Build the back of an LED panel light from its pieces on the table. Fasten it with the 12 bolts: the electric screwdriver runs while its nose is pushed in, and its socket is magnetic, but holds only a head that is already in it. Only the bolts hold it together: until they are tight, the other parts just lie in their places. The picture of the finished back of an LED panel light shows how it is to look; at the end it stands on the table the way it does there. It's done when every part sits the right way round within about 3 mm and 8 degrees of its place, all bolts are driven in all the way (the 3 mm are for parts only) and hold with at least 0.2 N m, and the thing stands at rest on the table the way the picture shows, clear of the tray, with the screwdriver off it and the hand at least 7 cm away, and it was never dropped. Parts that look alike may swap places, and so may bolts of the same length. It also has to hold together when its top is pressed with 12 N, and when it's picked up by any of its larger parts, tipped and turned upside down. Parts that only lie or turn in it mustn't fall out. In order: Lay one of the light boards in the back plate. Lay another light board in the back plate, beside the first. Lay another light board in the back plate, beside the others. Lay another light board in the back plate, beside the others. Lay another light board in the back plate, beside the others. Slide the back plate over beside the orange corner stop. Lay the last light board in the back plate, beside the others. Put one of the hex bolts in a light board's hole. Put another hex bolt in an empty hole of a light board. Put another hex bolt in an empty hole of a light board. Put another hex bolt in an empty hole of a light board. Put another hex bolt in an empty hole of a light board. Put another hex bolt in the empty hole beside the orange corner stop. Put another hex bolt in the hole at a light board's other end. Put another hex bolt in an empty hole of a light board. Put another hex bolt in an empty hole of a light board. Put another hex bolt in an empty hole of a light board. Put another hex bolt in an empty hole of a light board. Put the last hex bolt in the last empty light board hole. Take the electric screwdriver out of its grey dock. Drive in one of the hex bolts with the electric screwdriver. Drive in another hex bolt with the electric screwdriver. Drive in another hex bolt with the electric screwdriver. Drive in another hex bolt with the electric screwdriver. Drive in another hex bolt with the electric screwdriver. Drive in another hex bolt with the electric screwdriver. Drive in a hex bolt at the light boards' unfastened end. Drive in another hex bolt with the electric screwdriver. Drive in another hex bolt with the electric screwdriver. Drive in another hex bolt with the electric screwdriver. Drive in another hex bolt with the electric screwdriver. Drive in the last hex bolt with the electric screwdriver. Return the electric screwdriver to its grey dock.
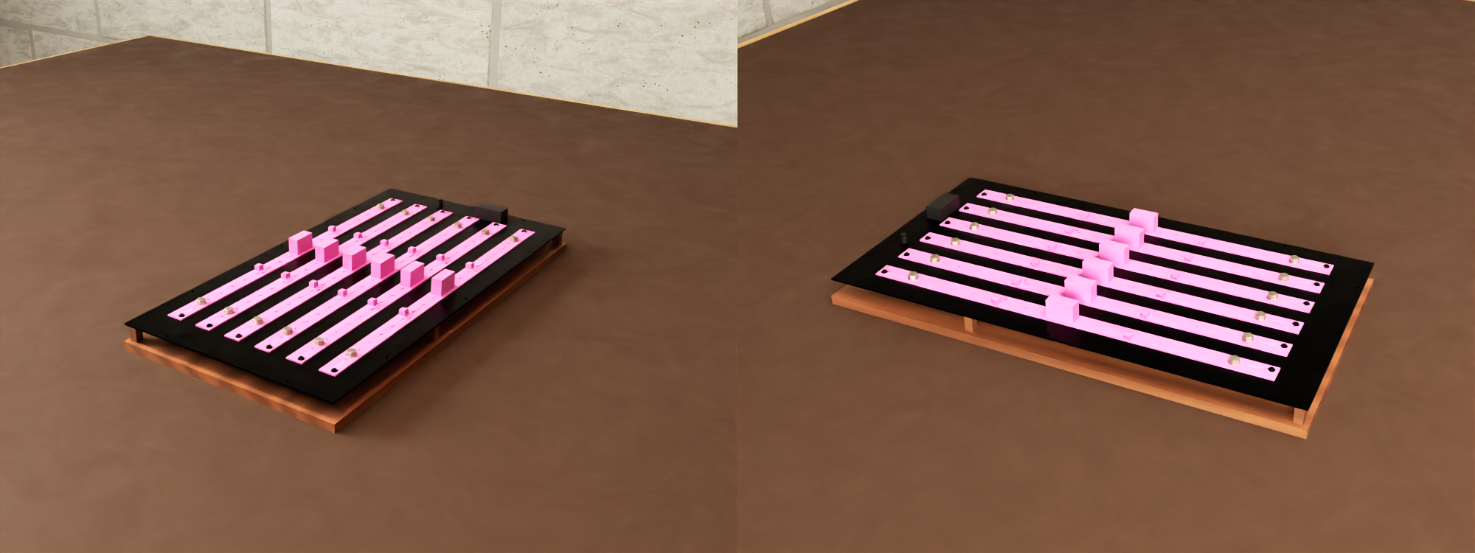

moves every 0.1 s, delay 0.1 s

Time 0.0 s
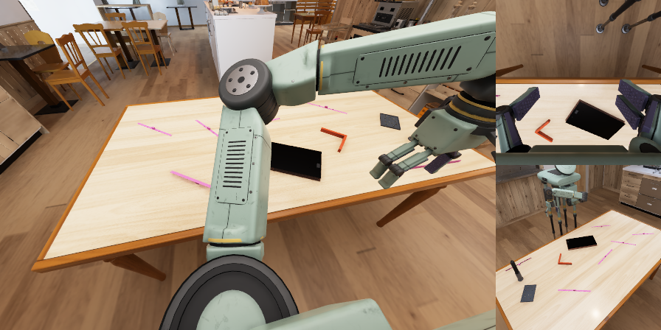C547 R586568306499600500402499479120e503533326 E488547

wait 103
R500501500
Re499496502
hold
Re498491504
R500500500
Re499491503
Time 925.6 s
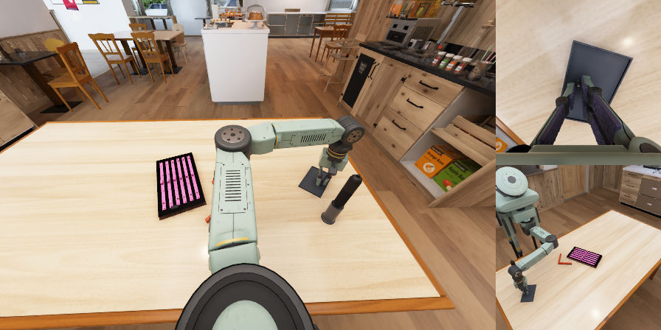C545 R578637359499600500408499538010e491574336 E498545

R501502500
R500502500
R500501500
hold
R500500500500500500496
hold
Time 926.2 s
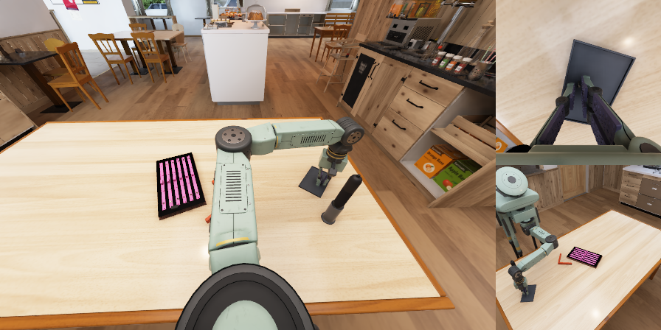C545 R578638359499600500408499538010e491575336 E498545

hold
hold
hold
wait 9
R500498500
R501496500
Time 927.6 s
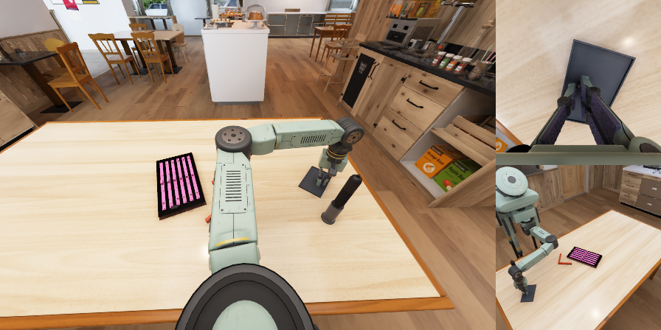C545 R578638359499600500408499538006e491575336 E498545

R497492499
R490490497
R479488494
R468489490
R459488488
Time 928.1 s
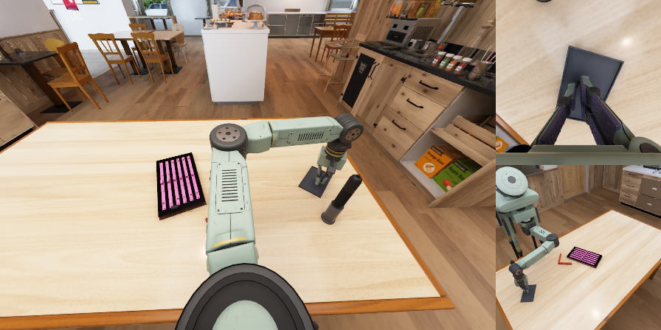C545 R572633357499600500408499539006e482571334 E498545

R454487488
R453487489
R452488490499499500500
R453489491499496500500
R451489491499491501500e458498477
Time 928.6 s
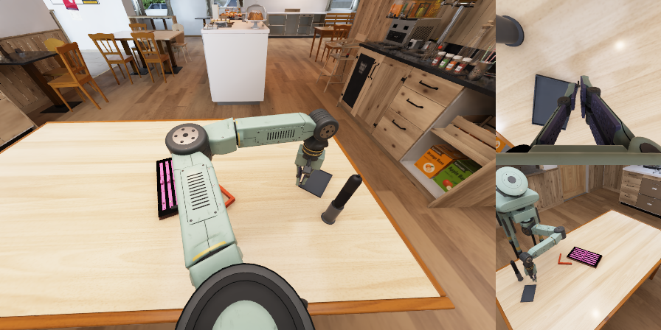C545 R547627351500600500407500537006e458568325 E498545

R449490490499485501500
R448490490499477501500
R448492490500473500500
R449494488500471500500
R450496486499470500500
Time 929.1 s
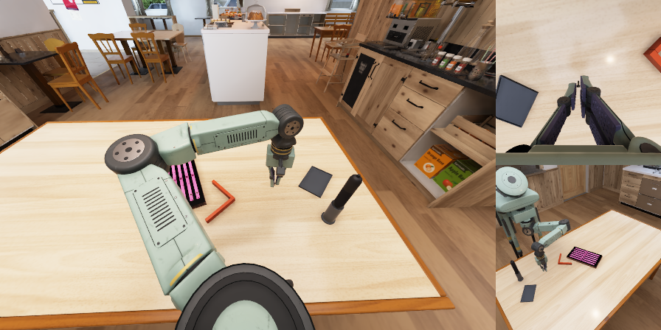C545 R520622346500600501400500501006e435566307 E498545

R451497487499470501500
R450499489499470501500
R449500489499470500500
R449500487499470500500
R452500485500470501500
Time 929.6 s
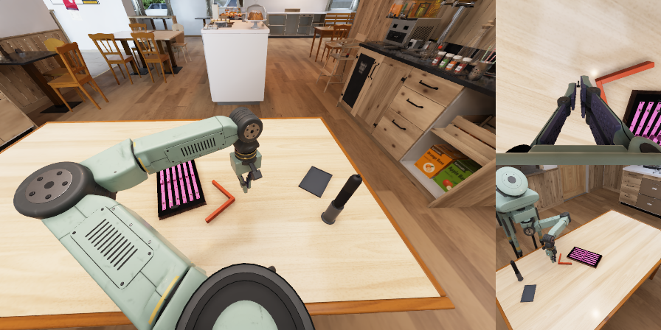C545 R493621339500600500415500448006e419565283 E498545

R453500485500471501500
R452501487500471500500
R452502488499471500500
R453503487499471501500
R452505485500470501500
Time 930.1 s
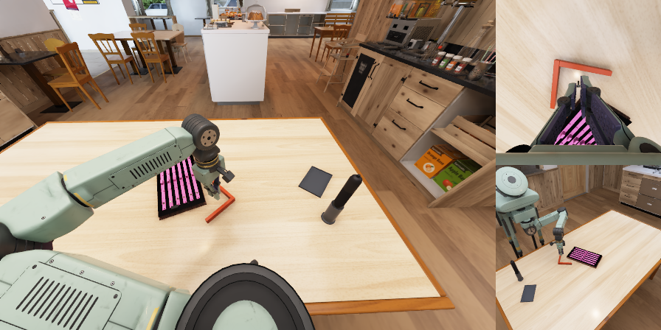C545 R467621332500600499454500411006e412565258 E498545

R451508485500471501500
R452509486499471500500
R453508487500472500500
R453509487500472501500
R455509488500472501500
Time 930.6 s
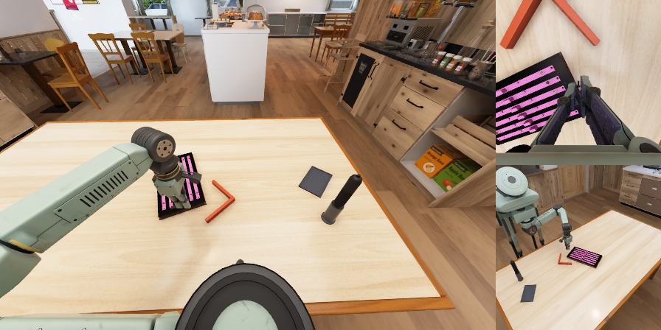C545 R441625324500600500508500400006e411566237 E498545

R459510489500474500500
R465511492500478500500
R476512494500485501500
R488510497500493501500
R495507498500497501500
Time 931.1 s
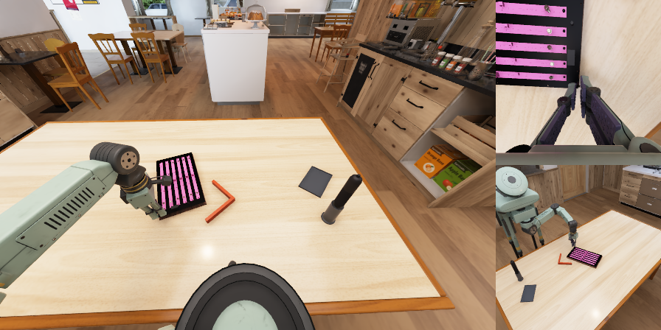C545 R423631319501600500546500411006e412569229 E498545

hold
hold
hold
hold
hold
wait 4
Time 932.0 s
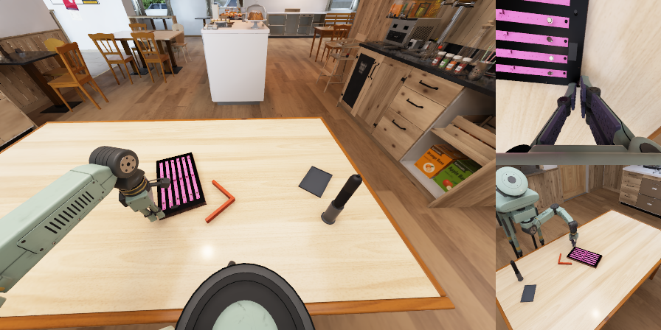C545 R422632319500600500547500412006e412569229 E498545

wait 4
R499501500
R499502500
hold
R500502500
R499502500
R499502500
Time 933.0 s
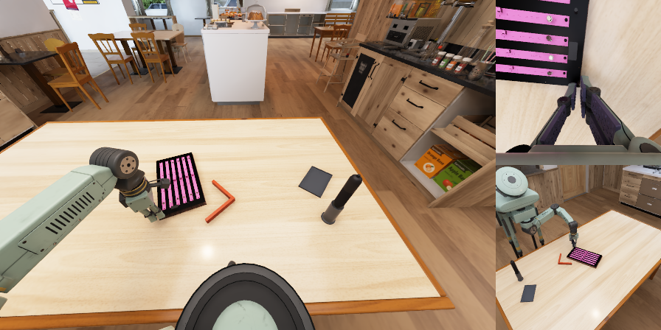C545 R422633319500600500547500412006e412569229 E498545

R499501501
hold
R500501500
hold
R500501500
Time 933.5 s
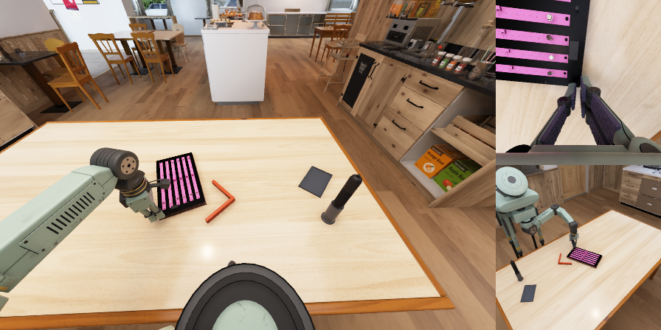C545 R422634319500600500547500412006e411570229 E498545

R500501500
R500501500
R500500500
hold
hold
hold
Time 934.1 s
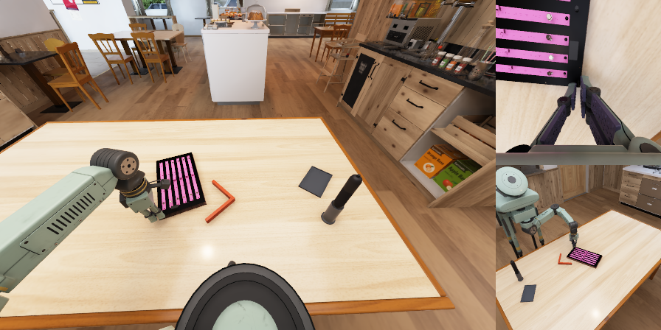C545 R422634319500600500547500412006e412570229 E498545

hold
hold
hold
hold
hold
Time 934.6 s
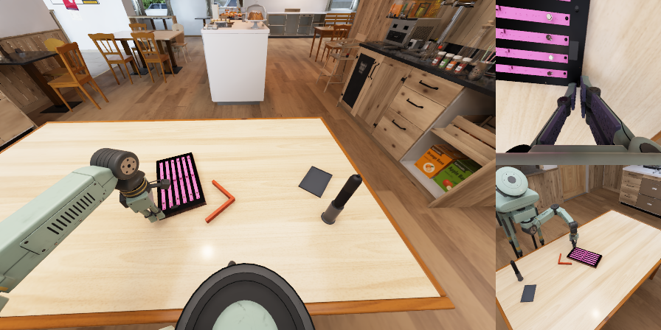C545 R422634319500600500547500412006e411570229 E498545

R500500500500500500503
hold
hold
hold
R500500500500501500506
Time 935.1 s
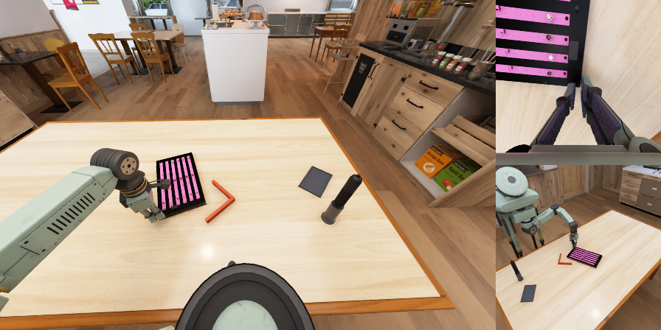C545 R422634319500600500547500412009e411570229 E498545

R500499500501501499500
R500498500502500496500
R501498500504500491500
R501498500507502486500
R500498500510502480500
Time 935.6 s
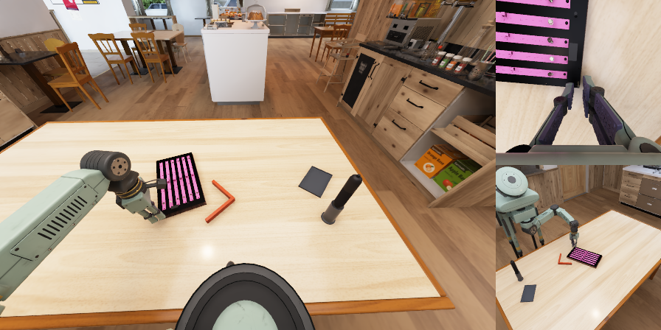C545 R422633319512599506545500411015e412575225 E498545

R501499500512503476500
R500500500512503474500
R500500500512503474500
R500500500512502474500
R499501500511502474500
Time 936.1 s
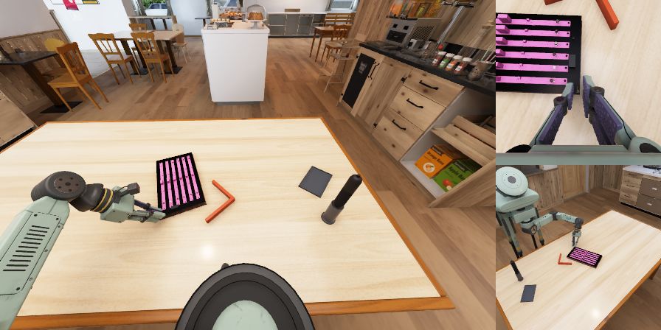C545 R422633319556579524540500408015e415596218 E498545

R499502500511502474500
R498503500511501474500
R498503500511501476500
R498503500509500478500
R499502500506500484500
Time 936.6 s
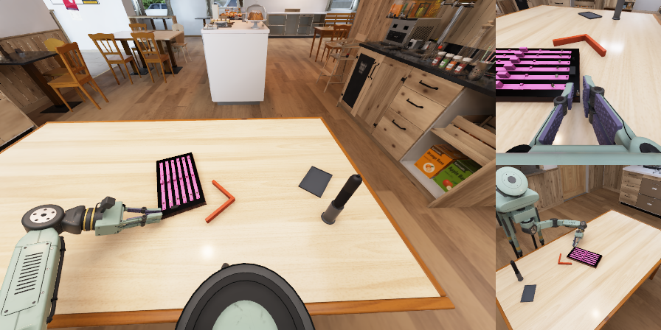C545 R421634319583544534538500408015e418612221 E498545

R500502500504500490500
hold
hold
hold
hold
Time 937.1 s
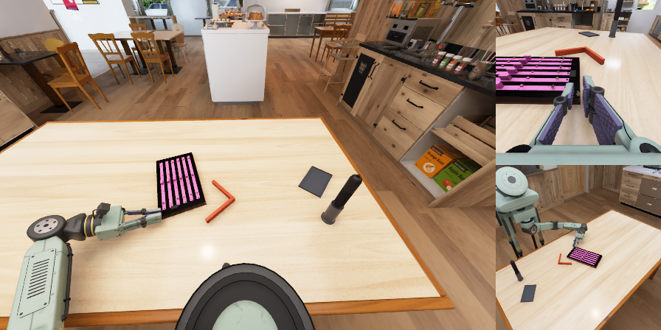C545 R421634319588531536538500408015e420619223 E498545

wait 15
R499500500500499500496
R499500500500497500500
R499501500500495500500
R498501499500494500500
R498501499500496500500
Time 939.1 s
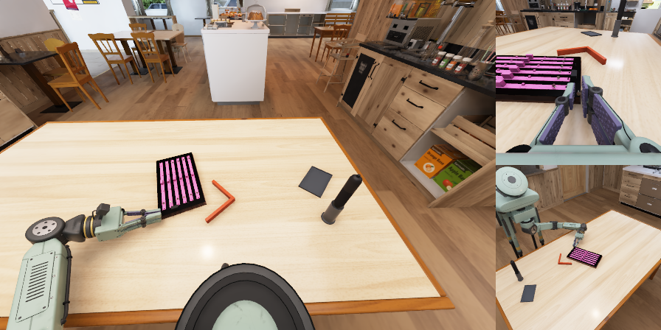C545 R421635319586531541543500410011e422620220 E498545

R500501500500498500500
hold
hold
R500500500500500500496
hold
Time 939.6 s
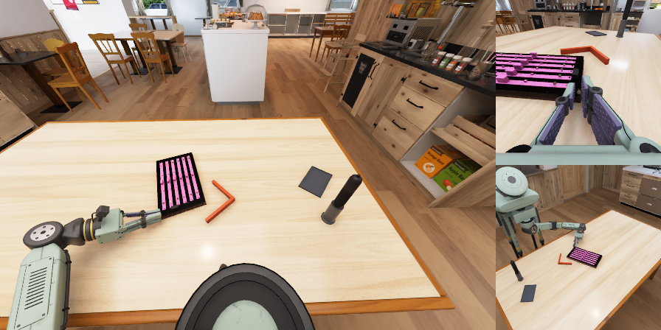C545 R421635319585531543546500411011e422620219 E498545

hold
hold
R500500500500500500497
hold
hold
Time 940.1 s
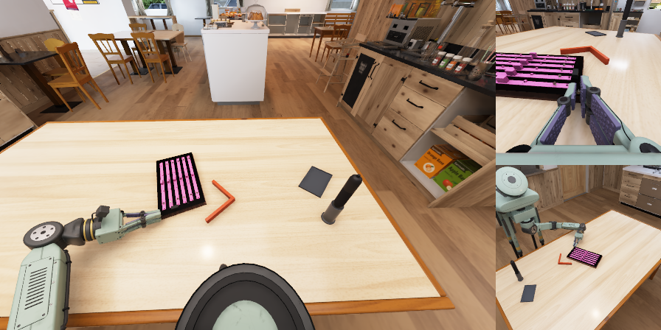C545 R421635319585531543546500411006e422620219 E498545

hold
hold
hold
hold
hold
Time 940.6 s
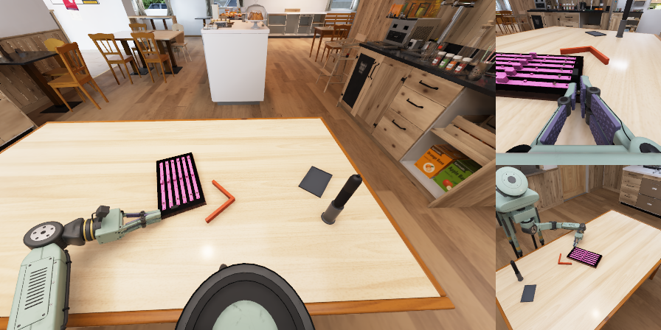C545 R421635319585531543546500411006e422620219 E498545

hold
hold
hold
hold
hold
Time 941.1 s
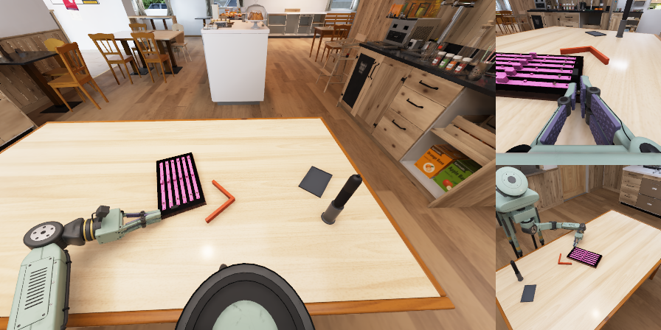C545 R421635319585531543546500411006e422620219 E498545

hold
R499500500500500501500
R500498500498500503500
R501495500496499507500
R502491499494499513500
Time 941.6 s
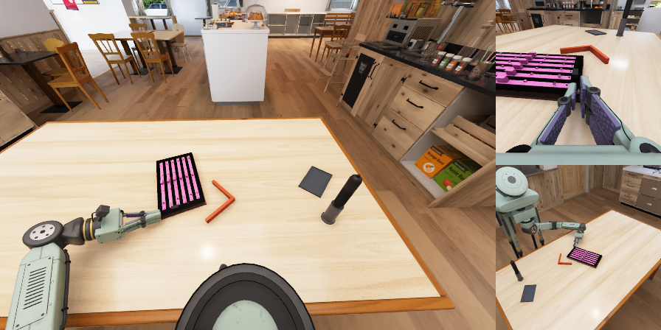C545 R421635319584533543546500411006e422619219 E498545

R503487500491499518500
R502486504488497522500
R500487511486493523500
R496488520486487520500
R492489529488481517500
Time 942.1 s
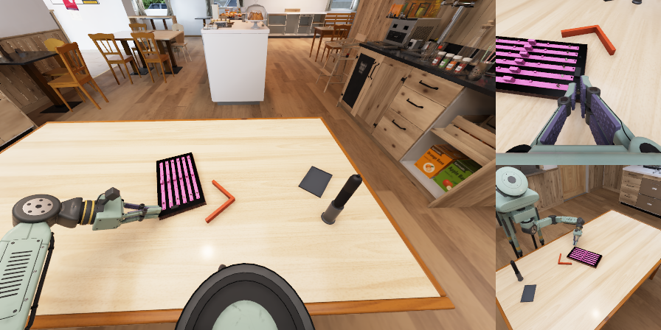C545 R421628322561570537553499415006e416597216 E498545

R489490535489476514500e490455514
R488491539489472511500
R487493542488470509500
R487496543488470508500
R485501544487470506500
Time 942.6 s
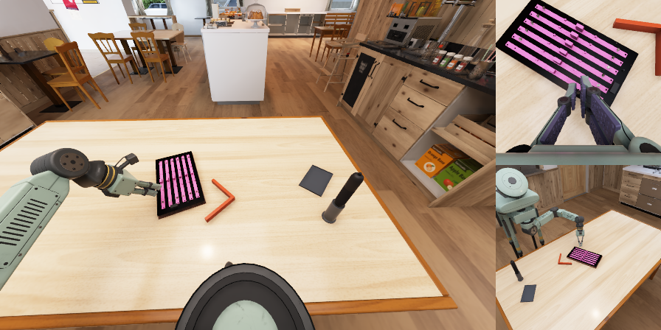C545 R414617342524589538586498449006e410567232 E498545

R485503545486470505500
R485505544486470504500
R485505543486470502500
R485506545485470500500
R486507543486472499500
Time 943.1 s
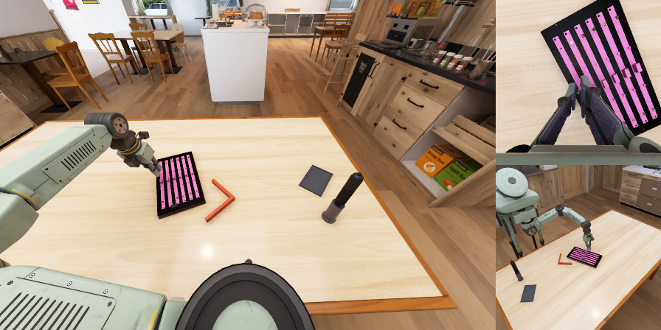C545 R407619364503597522600498497006e412555260 E498545

R487509538487475498500
R489510528490480498500
R492510518494487499500
R495508509497493500500
R498504503499497500500
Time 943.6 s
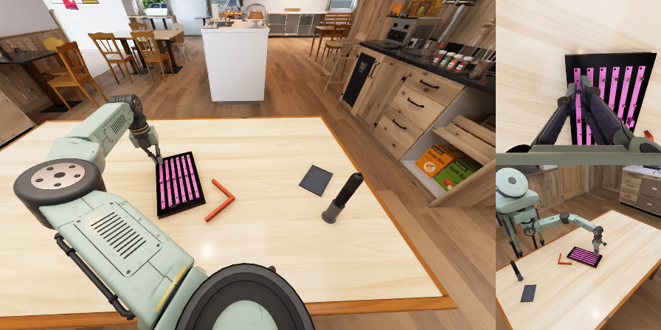C545 R401623381502600502593498538006e424560294 E498545

hold
hold
hold
hold
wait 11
R500502500
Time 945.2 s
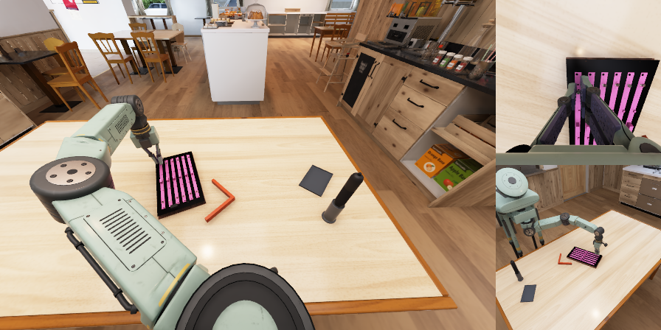C545 R401624382501600501592498539006e424560294 E498545

R500503499
R499504500500500501500
R499504501
R500504502499500501500
R499503502
